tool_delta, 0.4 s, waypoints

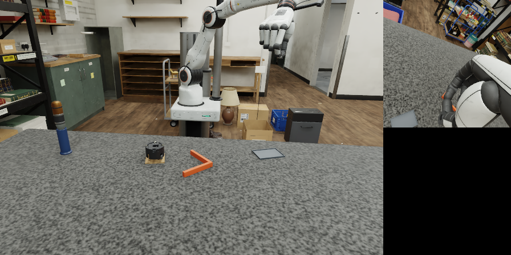R 334 97 968, 0 100 -5, -59 -4 -81, 0, tips 25 58 154, 27 75 156, 10 62 95, -15 60 84, -30 58 76. Base. Camera 487, 0 36 93, 100 -1 0

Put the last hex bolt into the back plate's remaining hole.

R502500500500497502501t501502500i501497498m500500500r500500500l501499501 B500500500
